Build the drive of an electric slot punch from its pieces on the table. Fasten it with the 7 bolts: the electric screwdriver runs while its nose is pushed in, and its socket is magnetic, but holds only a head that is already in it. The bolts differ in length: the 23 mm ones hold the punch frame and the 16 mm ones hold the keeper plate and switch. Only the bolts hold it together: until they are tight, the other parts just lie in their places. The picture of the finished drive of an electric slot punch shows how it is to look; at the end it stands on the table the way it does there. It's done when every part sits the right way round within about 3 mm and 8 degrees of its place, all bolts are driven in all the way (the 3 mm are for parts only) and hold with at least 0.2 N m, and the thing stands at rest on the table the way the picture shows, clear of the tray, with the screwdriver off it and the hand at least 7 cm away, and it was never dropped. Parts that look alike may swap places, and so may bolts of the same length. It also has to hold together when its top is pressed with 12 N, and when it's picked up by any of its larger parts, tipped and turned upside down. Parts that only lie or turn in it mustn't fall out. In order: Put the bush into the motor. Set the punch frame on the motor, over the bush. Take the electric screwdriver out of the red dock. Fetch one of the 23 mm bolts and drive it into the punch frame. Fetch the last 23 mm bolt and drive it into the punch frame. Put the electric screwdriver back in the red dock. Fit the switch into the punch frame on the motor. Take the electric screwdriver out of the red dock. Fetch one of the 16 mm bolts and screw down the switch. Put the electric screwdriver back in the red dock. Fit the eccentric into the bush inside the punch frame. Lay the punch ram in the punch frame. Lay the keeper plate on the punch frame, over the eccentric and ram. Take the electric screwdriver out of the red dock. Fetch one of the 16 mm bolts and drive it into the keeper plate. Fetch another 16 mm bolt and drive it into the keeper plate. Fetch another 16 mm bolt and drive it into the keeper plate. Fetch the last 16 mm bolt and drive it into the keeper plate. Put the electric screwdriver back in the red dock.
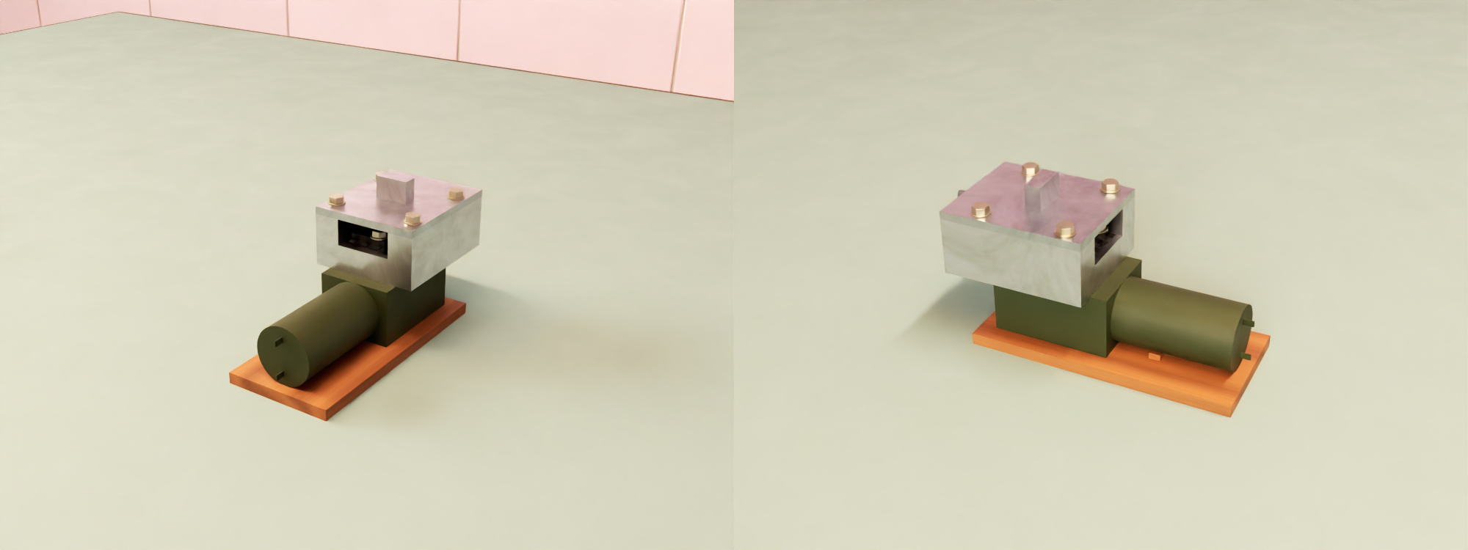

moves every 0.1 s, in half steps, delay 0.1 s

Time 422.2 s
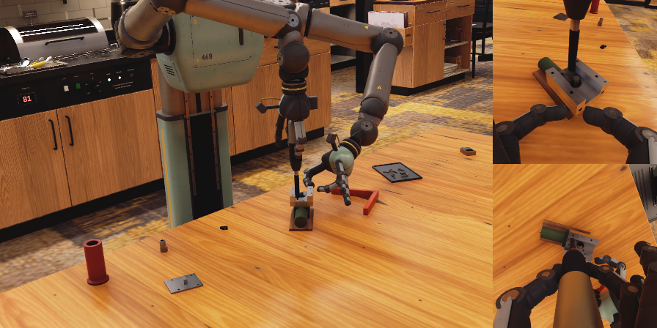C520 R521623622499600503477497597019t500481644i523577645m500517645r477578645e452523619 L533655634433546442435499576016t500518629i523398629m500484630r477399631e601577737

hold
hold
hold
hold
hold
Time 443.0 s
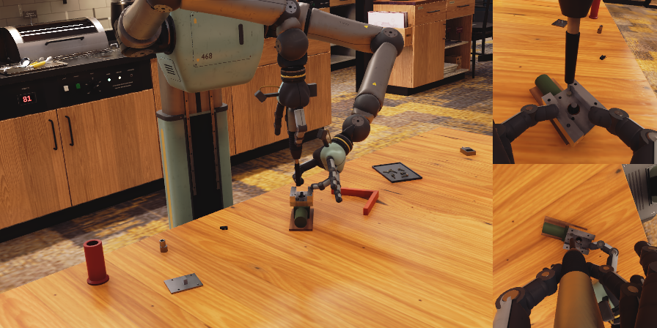C520 R521615622501600505474495596019t500480644i523577645m500517645r477578645e449521618 L526650629433547443435500576032t500524628i523398629m500475631r477399631e600576732

R514472511518470473500 L500474504499500498500t500494501m500503500r500498498
R520466513520464464500 L507486510499502494500m500505500
R520466513521462461500e440518478 L521498521500506487500t500495500m500505500
R519468511517466463500 L540506536499512476500t500497500m500505500e512466516
R516470510514472469500 L558506552500516467500m500505500
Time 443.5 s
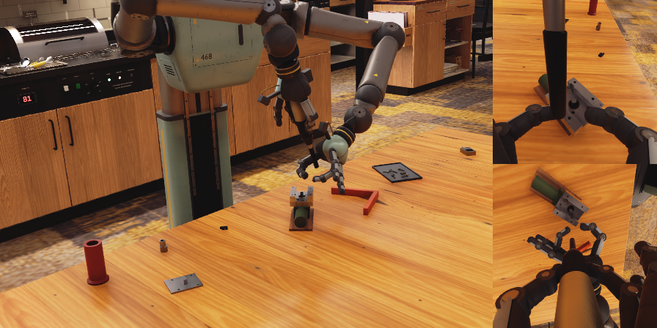C520 R527607626525593526444492582019t500480644i523577645m500517645r477578645e436524613 L530647632435552445437505578022t500520629i523398629m500480631r477400631e602573735

R511478508509482478500 L572506561500520460500t500498500m500504500
R505488506505492487500 L575508568501522457500t500501499m500502499r500498498e509448533
R500496504502496495500 L575508568504524458500t500496497i500503503m500509496r500500499
L576508570506528457500t500491494i500506505m500516491r500503502
L572510572507528459500t500489494i500506505m500516490r500505504
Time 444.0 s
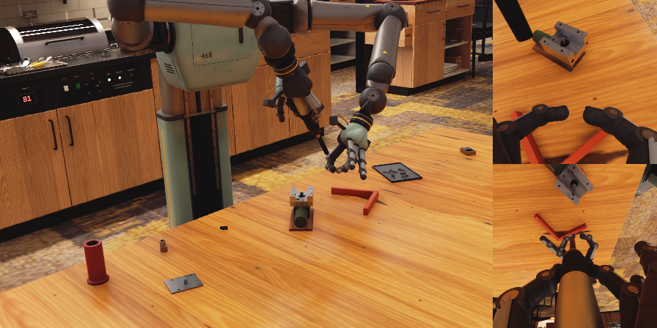C520 R530604627534587535433496574019t500480644i523577645m500517645r477578645e429526610 L550650650449574457460524588011t500517628i523399630m500488628r477402633e605559745

L573510573507530459500t500501502i500498498m500493504r500493493
L574512575509532460500i500495496m500488507e500468518
L574510571511532463500r500490492
L575508568514532464500r500493494
R497494499 L573508569514532464500r500497497e501492511
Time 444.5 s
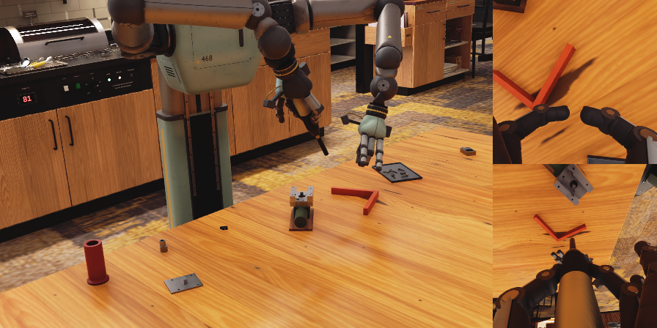C520 R530604627534587535433496574019t500480644i523577645m500517645r477578645e429528610 L572653670470592475497526597012t500516628i523397629m500486630r477399631e605552754

L574510571515534466500
L574514571517534467500
L572516565519534471500e499508503
L563516556517528476500
L544520541514520482500
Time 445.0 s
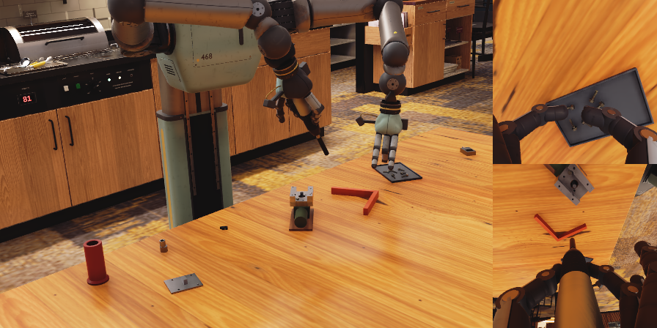C520 R530604627534587535433496574019t500480644i523577645m500517645r477578645e429527610 L593658689493600495532508594013t500516629i523397629m500485630r477397629e605551758

L525520524507514488500
L510520511504506494500e502516490
L502512504
L498504501
hold
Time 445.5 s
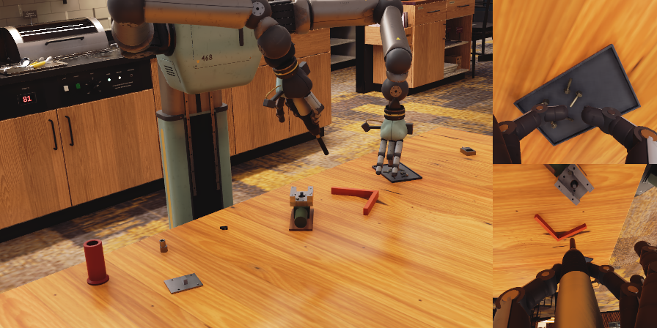C520 R530604627534587535433496574019t500480644i523577645m500517645r477578645e429527610 L599662694500600500540500591014t500516629i523397629m500485630r477397629e605554758

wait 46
L498498501
L496500502
L497504504
L496512506
L496518506
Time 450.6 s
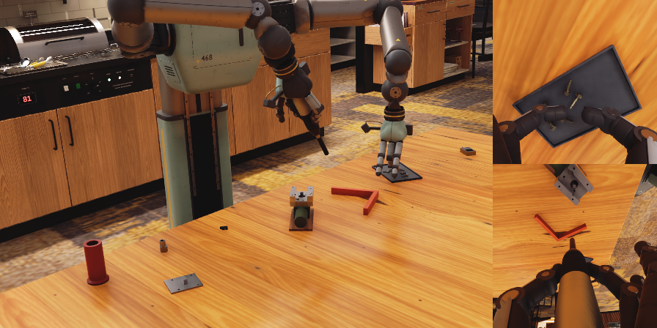C520 R530604627534587535433496574019t500480644i523577645m500517645r477578645e429527610 L598663694500600500540500592014t500516629i523397629m500485630r477397629e605554758

L495520504
L495516504499502498500
L496508502
L496502502
hold
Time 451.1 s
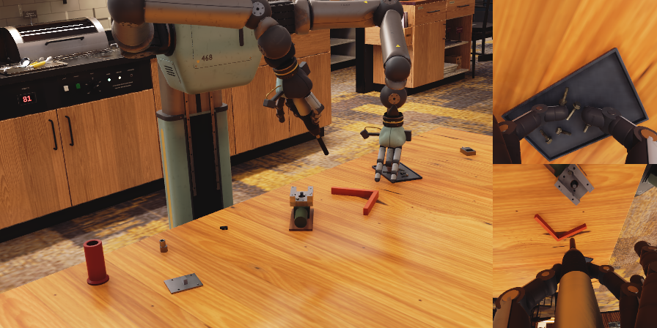C520 R530604627534587535433496574019t500480644i523577645m500517645r477578645e429527610 L598668695500600500541500591014t500516629i523397629m500485630r477397629e605556757

hold
L497498499t500497500m500502500
Lt500495500m500505500
L498498501t500495500
Lt500496500m500505500
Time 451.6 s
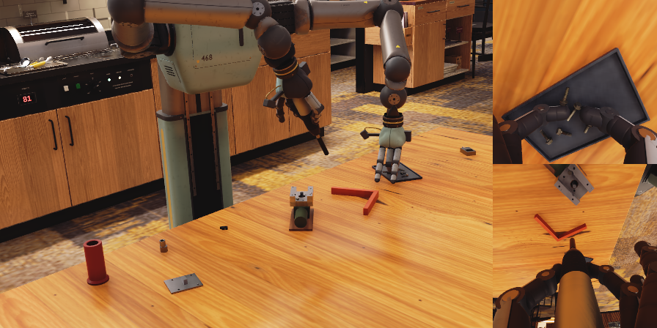C520 R530604627534587535433496574019t500480644i523577645m500517645r477578645e429527610 L598668695500600500541500591008t500514629i523397629m500488630r477397629e605556757

Lt500496500m500505500
Rm500462477 Lm500505500
Lt500496500m500505500
Lt500501500m500501500
Lt500499499i500501501m500503498r500502502
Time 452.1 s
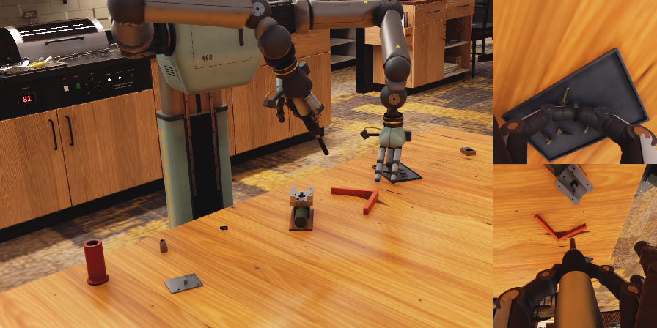C520 R530604627534587535433496574019t500480644i523577645m500517645r477578645e429527610 L598668695500600500541500591000t500509629i523397629m500493631r477397629e605556757

Lt500498497i500505504m500505496r500506505
Li500507506m500504497r500506505
Lt500497498i500506505m500504498r500506505
Lt500497499i500506505r500506505
Lr500505503
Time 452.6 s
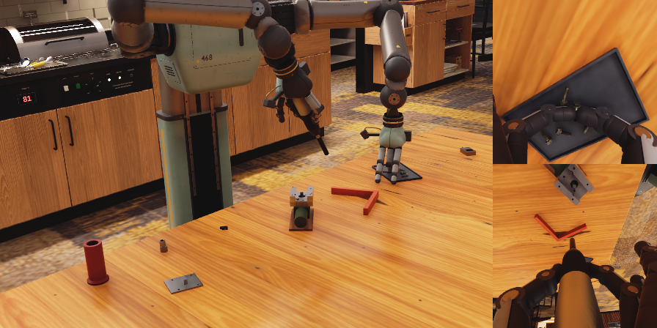C520 R530604627534587535433496574019t500480644i523577645m500517645r477578645e429527610 L598668695500600500541500591000t500510628i523404635m500494630r477404635e605556757

L496500500t500499499i500500499m500501499r500500499
L493502499502498499500t500501500m500500499
Lm500499500r500498498
Lt500502500m500499500r500497499
L498504501t500502500m500498500
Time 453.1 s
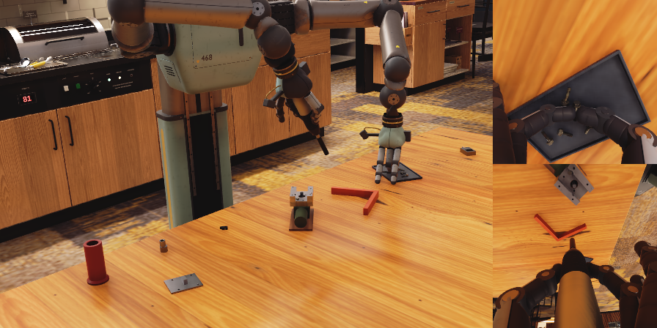C520 R530604627534587535433496574019t500480644i523577645m500517645r477578645e429527610 L598668694500600499540500592000t500510628i523406637m500493630r477404634e605556757

Lt500504500m500497500
L498504501502500499500t500502500i500497498m500497500r500501500
Li500496497r500498498
Lr500497498
Lt500499501i500492493m500500501r500493494
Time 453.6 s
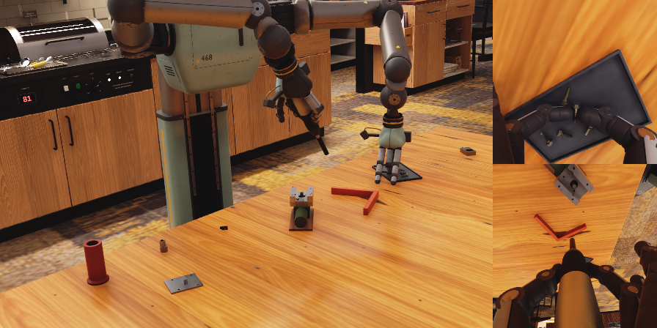C520 R530604627534587535433496574019t500480644i523577645m500517645r477578645e429527610 L598669694499600499540501592005t500513628i523404635m500490630r477404635e605556757

Lt500496501m500504501
Li500495496
Lt500496501m500504501
Lt500501500m500500501
Lt500500499i500501501m500503498r500502502
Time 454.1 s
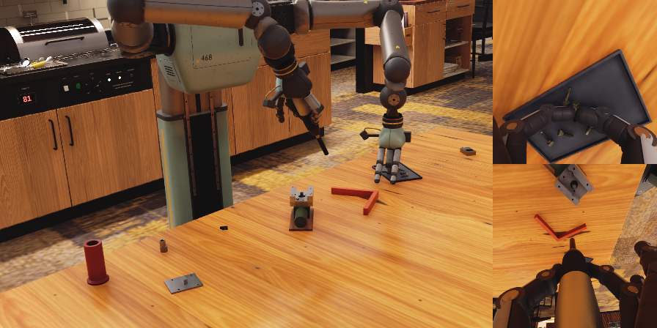C520 R530604627534587535433496574019t500480644i523577645m500517645r477578645e429527610 L598668694500600500540500591000t500510629i523398629m500493630r477397629e605556756

Lt500499498i500506505m500504497r500506505
Lt500498499m500504498r500507506
Li500506505r500506505
L496500502i500506505r500506505
L496498502i500506505r500506505
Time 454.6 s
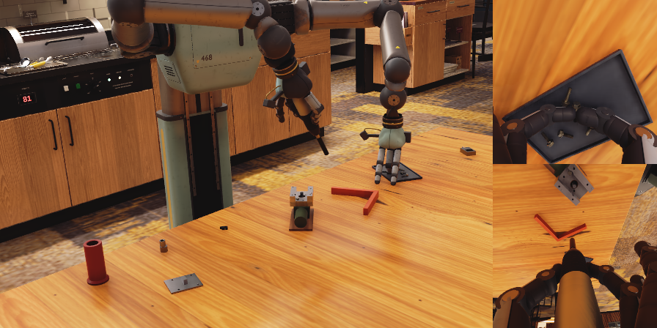C520 R530604627534587535433496574019t500480644i523577645m500517645r477578645e429527610 L598669694500600500540500591000t500510628i523402633m500494629r477402633e605556756

L497494504
L497488504i500505504r500505504
L499482503
L498480501
L497484499
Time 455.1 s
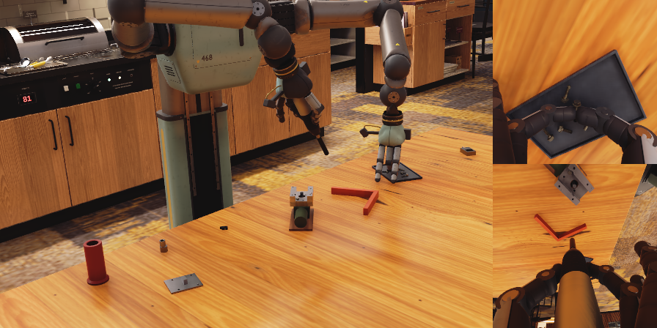C520 R530604627534587535433496574019t500480644i523577645m500517645r477578645e429527610 L598666695500600500540500592000t500510628i523408638m500494629r477408638e605556757

L497490499
hold
hold
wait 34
L498494501
R500496500 L498488501
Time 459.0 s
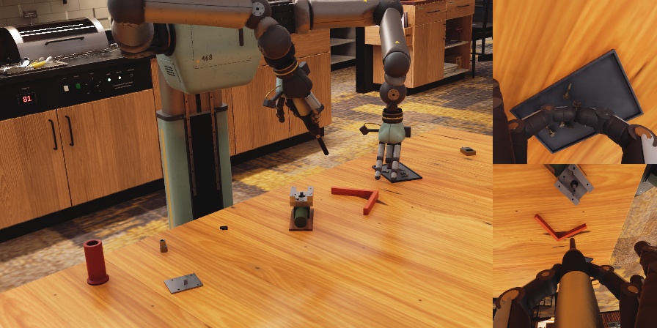C520 R530604627534587535433496574019t500480644i523577645m500517645r477578645e429527610 L597665694500600500540500592000t500510628i523408638m500494629r477409639e605555758

R502494499 L494478496497498504500
R502492499 L486466489494492510500
R500492500499498498500 L473462477487482520500
R500494500 L458466460478472533500
L447474446473464544500
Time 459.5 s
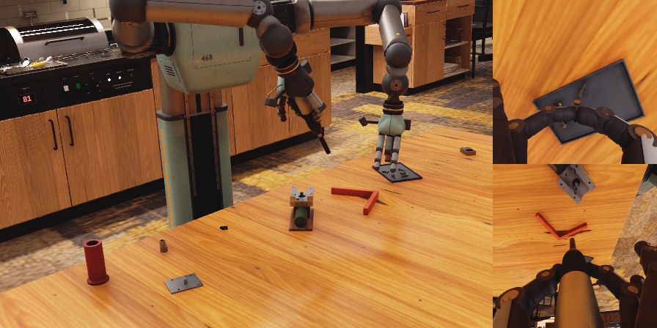C520 R531603627534587535433497574019t500480644i523577645m500517645r477578645e430527611 L593657690489599492531511595000t500510628i523408638m500494629r477409639e605554762

R498496501 L441478438471458554500
L437482435472456562500e496516520
L437486435475460568500
L437488435479462570500t500498500
L435488436483466570500
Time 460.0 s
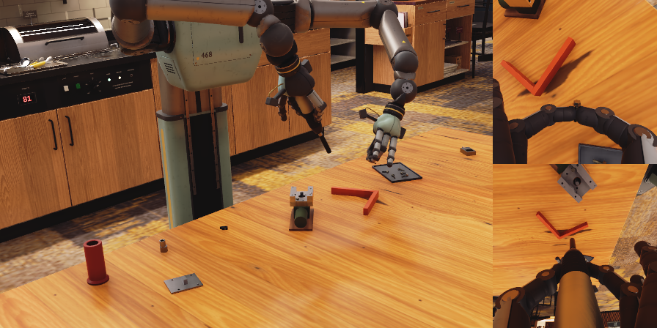C520 R531603627534587535433497574019t500480644i523577645m500517645r477578645e430526610 L576652672449575459479536591000t500510628i523408638m500494629r477409639e604558768

L435486434486472571500t500498499
L433486435487476575500t500498499m500504498
L432488433488480577500e493580453
L435488434490484571500
L436488438494490561500
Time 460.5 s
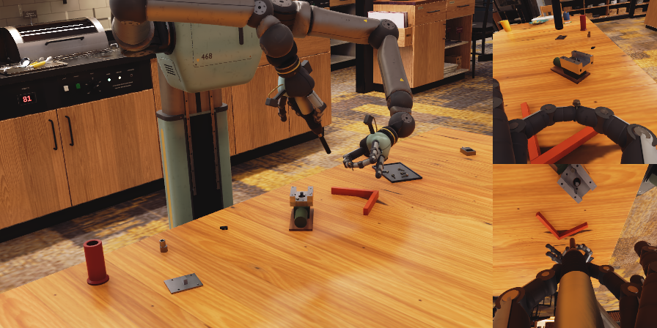C520 R531603627534587535433497574019t500480644i523577645m500517645r477578645e430526611 L559648653425525438440515579000t500509628i523408638m500494630r477409639e603573761

L440490445495494545500
L444492454495496527500
L453492463497498512500
L467494474
L477496485
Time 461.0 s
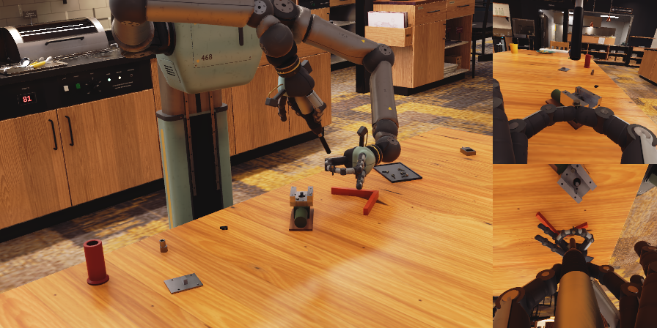C520 R531603627534587535433497574019t500480644i523577645m500517645r477578645e430527611 L545644639424500435435499576000t500509628i523408638m500494630r477409639e597591750

L488496493
hold
hold
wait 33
R499496503498502501500
R501496506498504505500
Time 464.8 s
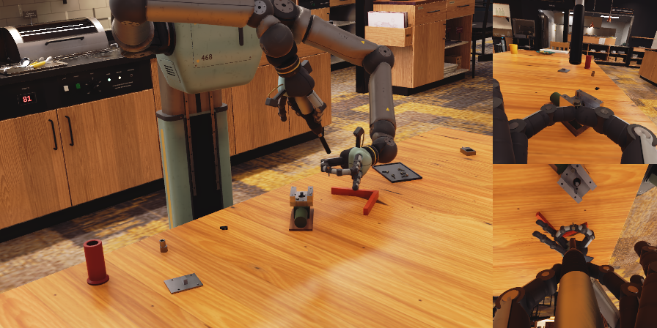C520 R531603627534587535433497574019t500480644i523577645m500517645r477578645e430527611 L543644638424500435435499576000t500509628i523408638m500494630r477409639e597592749

R507498514495510513500
R517500521491520522500
R527500529486526531500
R533498535482532536500
R534500539480534536500
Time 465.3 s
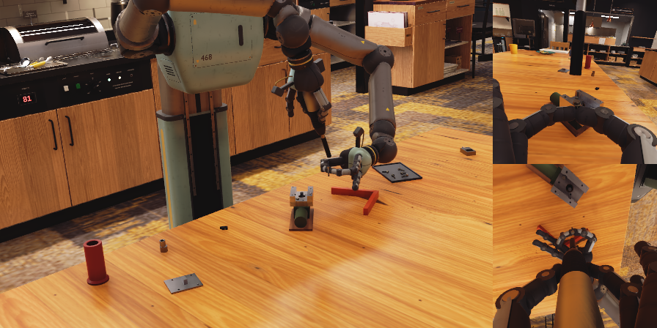C520 R536604631521595523447491584019t500480644i523577645m500517645r477578645e443522615 L543644638424500435435499576000t500509628i523408638m500494630r477409639e597592749

R531502536479534535500
R526506530481530529500e599482576
R518508523485522520500e574484566
R510508511492512511500e544490545
R503504505495504504500
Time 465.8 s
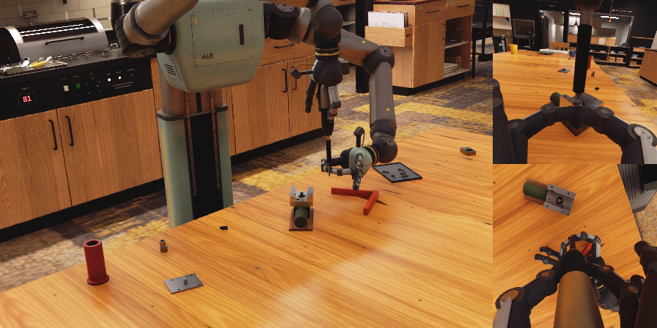C520 R543606639498600505473495596019t500480644i523577645m500517645r477578645e469516634 L543644638424500435435499576000t500509628i523408638m500494630r477409639e597592749

R498500501
R496498502499500498500
hold
hold
hold
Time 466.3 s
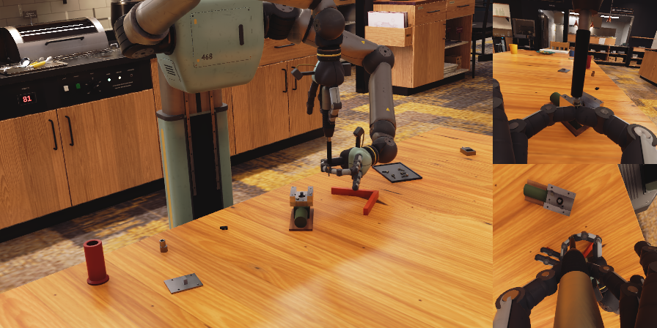C520 R544607639498600503474496597019t500480644i523577645m500517645r477578645e472515636 L543644638424500435435499576000t500509628i523408638m500494630r477409639e597592749

hold
hold
hold
hold
hold
hold
hold
hold
hold
hold
hold
hold
hold
hold
hold
hold
hold
hold
hold
hold
hold
hold
hold
Lt500497499
hold
hold
Lm500504498
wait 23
L498496501
L501494502
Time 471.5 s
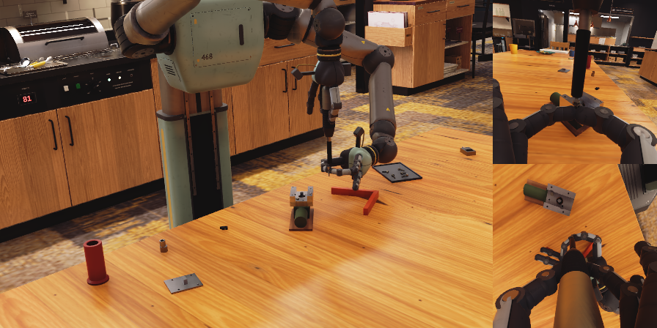C520 R544607639498600503474496597019t500480644i523577645m500517645r477578645e472515636 L543644638424500435435499576000t500509628i523408638m500494630r477409639e597592749

L501494502
L501494502
L498494501
hold
hold
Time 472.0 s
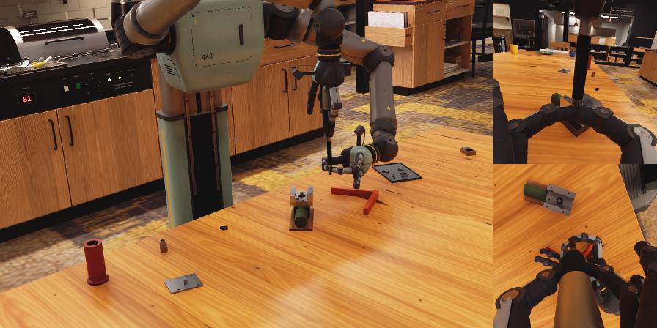C520 R544607639498600503474496597019t500480644i523577645m500517645r477578645e472515636 L544643638424500435435499576000t500509628i523408638m500494630r477409639e597591749

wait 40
R496498500
R496500500
hold
Lt500498498
R497498499
R499498498
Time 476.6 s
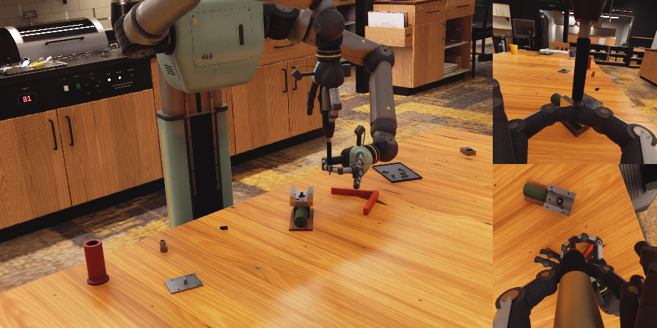C520 R544607639498600503474496597019t500480644i523577645m500517645r477578645e472515636 L544643638424500435435499576000t500509628i523408638m500494630r477409639e597591749

R500498500
R499498503
R496498506
R494498505
R490498503
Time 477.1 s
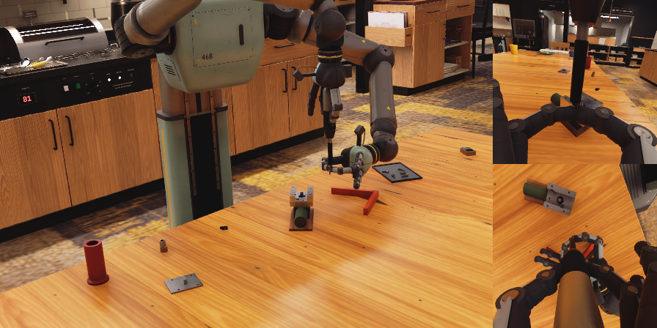C520 R544608639498600503474496597019t500480644i523577645m500517645r477578645e472516636 L544643638424500435435499576000t500509628i523408638m500494630r477409639e597591749

R491498500
R495498498
R496498497
R497498499
R500498500
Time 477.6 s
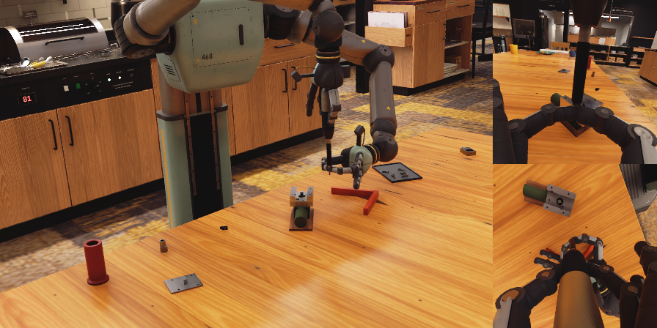C520 R543608639498600503474496597019t500480643i523577645m500517645r477578645e471516636 L544643638424500435435499576000t500509628i523408638m500494630r477409639e597591749

hold
R499496503
R497498504500498500500
R495498504500494500500
R495498503500492500500
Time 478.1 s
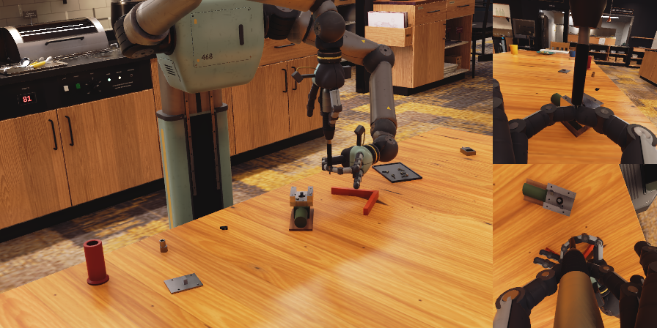C520 R544609639498600503474496596019t500480644i523577645m500517645r477578645e472516636 L544643638424500435435499576000t500509628i523408638m500494630r477409639e597591749

R494498501500492500500
R496498500
R497498499500506500500
R498498501500516500500
R496498502500518500500
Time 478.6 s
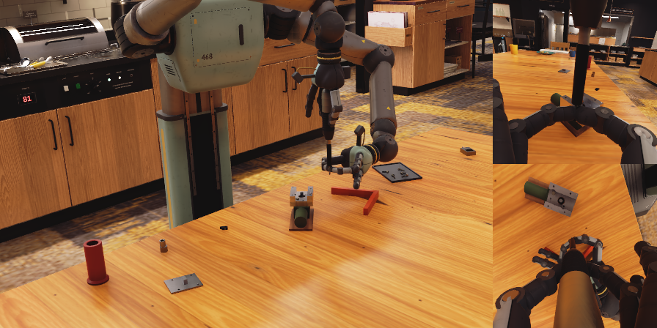C520 R544609639497600503471496596019t500480643i523577645m500517645r477578645e472516636 L544643638424500435435499576000t500509628i523408638m500494630r477409639e597591749

R496496502500512500500
R496496502500496500500
R496498502500488500500
hold
hold
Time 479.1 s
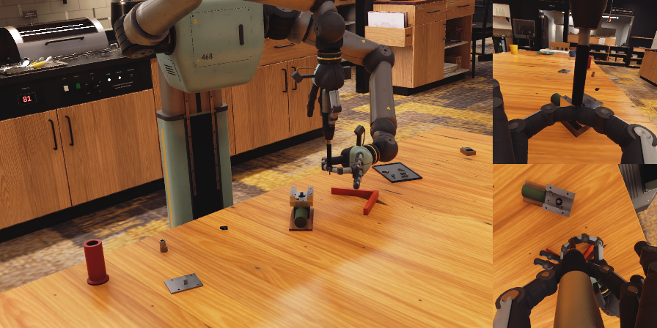C520 R544609639497600503475496597019t500480644i523577645m500517645r477578645e472517636 L544643638424500435435499576000t500509628i523408638m500494630r477409639e597591749

hold
hold
hold
hold
hold
R496494502
hold
hold
hold
hold
hold
hold
hold
hold
hold
hold
Rm500462476
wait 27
Lm500503498
Lt500499499m500501499
Lt500501500m500499500
hold
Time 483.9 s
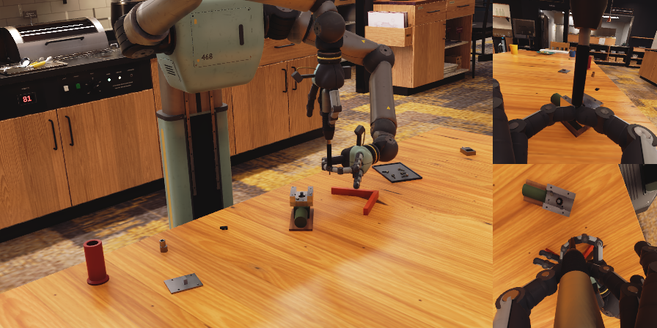C520 R544609639497600503474496597019t500480644i523577645m500517645r477578645e472516636 L544643638424500435435499576000t500510628i523408638m500494630r477409639e597591749

Lt500501500m500499500
Lt500502500m500498500
L498498501t500503500m500497500
Lt500506500i500496497m500493500r500496497
Lt500507500i500494495m500492500r500494496
Lt500505500i500492493r500492493
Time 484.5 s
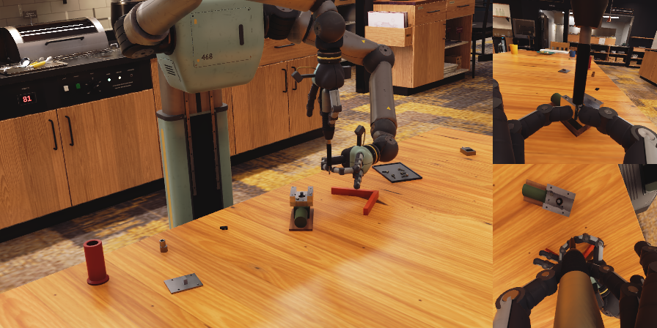C520 R544609639497600503474496597019t500480644i523577645m500517645r477578645e472516636 L544643638424500435435499576007t500514628i523407637m500489630r477408638e597591749

Li500493494r500492493
Lr500493494
Li500494495
Lt500500501i500494495
Li500496496
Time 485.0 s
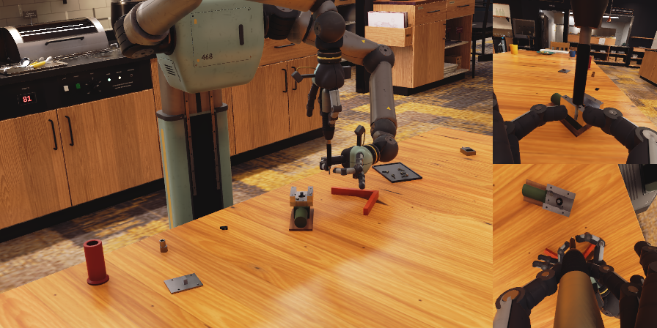C520 R544609639497600503474496597019t500480644i523577645m500517645r477578645e472516636 L544643638424500435435499576016t500518628i523402633m500484630r477398630e597591749

L500498504i500497497
L503500507
R492496497 L511500513
R483498493 L518502518
R465502483 L518502518
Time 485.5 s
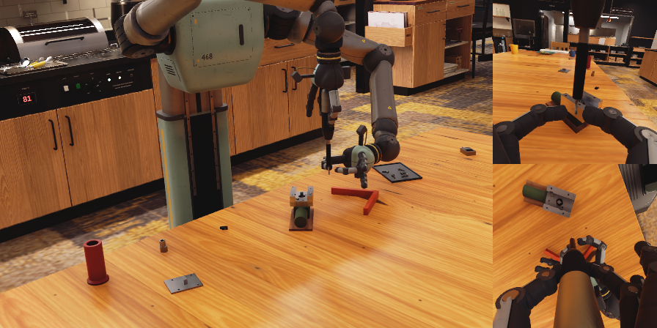C520 R543609638497600503474496597019t500480644i523577645m500517645r477578645e472516636 L546644640424500435435499576016t500518629i523398629m500484630r477398629e597591750

R447506473 L511502513
R436510464502500499500 L504500500501502497500
R436512464 L499500485502506495500
R452518474 L495500462503516488500
R472524487501500502500 L493500439506528481500
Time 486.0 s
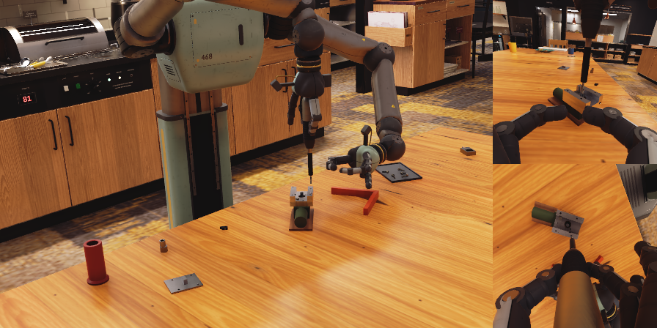C520 R529612630498600504474496597019t500480644i523577645m500517645r477578645e460517626 L548645640422503438438500578016t500518629i523398629m500484630r477398629e598590750

R488520497 L490498420508536476500
R496512500 L483500410510542471500
R496504502 L467498418509544469500
L449494431510544471500
L434498446508544471500
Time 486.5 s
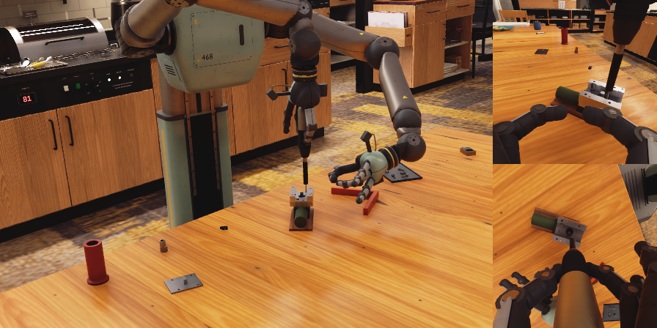C520 R527617629497600505474495597019t500480644i523577645m500517645r477578645e458519624 L543646619408527471471505596016t500518629i523398629m500484630r477398629e593581715

L424502453507544472500
L430508465507536479500
L439512476507528483500
L462520490504518489500
L481522498500508496500
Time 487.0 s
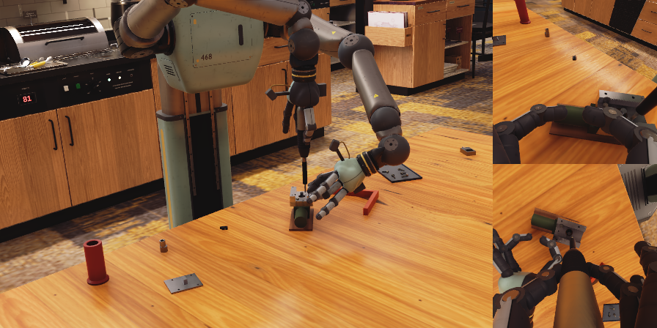C520 R527617629497600505474495597019t500480644i523577645m500517645r477578645e458519624 L526649609411546505506500600016t500518629i523398629m500484630r477398629e568573683

L493522503501502497500
L498514505
L496508506
L496508506
hold
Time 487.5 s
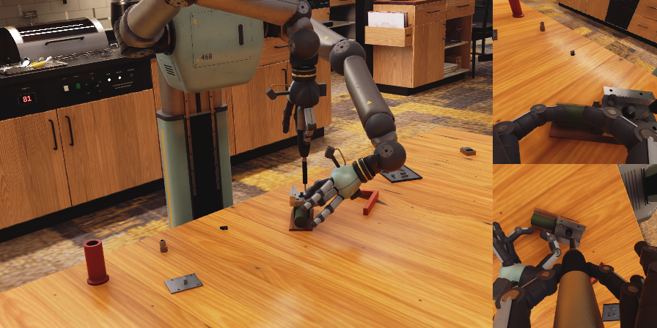C520 R527616629497600504474495597019t500480644i523577645m500517645r477578645e458519624 L524652609412547507508499600015t500517629i523398629m500484630r477398629e562577680

hold
Lt500501500
hold
hold
Lt500501501
hold
hold
hold
hold
Lt500501502
hold
hold
hold
Lt500502501
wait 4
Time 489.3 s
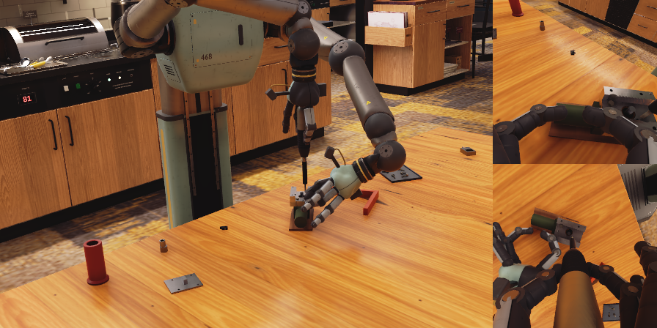C520 R527616629497600504474495597019t500480644i523577645m500517645r477578645e458519624 L524653608412548507508499600016t500518629i523398629m500484630r477398629e561577680

hold
hold
hold
hold
hold
hold
Lt500501500
hold
hold
hold
hold
hold
hold
Lt500502501
hold
hold
hold
Lt500501502
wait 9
Lt500502500
hold
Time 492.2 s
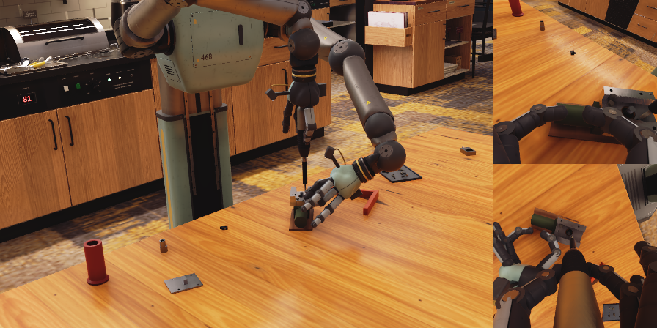C520 R527616629497600504474495597019t500480644i523577645m500517645r477578645e458519624 L524653608412548507508499600016t500518629i523398629m500484630r477398629e561577680

hold
hold
Lt500501501
hold
hold
hold
hold
hold
hold
Lt500501502
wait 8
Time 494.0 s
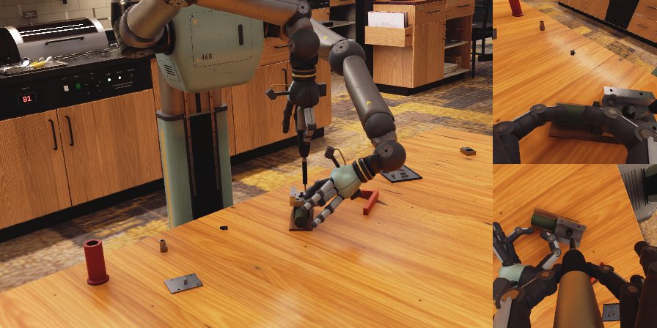C520 R527616629497600504474495597019t500480644i523577645m500517645r477578645e458519624 L524653609412548508508499600016t500518629i523398629m500484630r477398629e561577680

Lt500501500
hold
hold
hold
Rt500525489
Lt500502501
hold
hold
hold
hold
Lt500501501
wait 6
R498498501
R498502501
R498506501
R500506500t500525488
R500504500
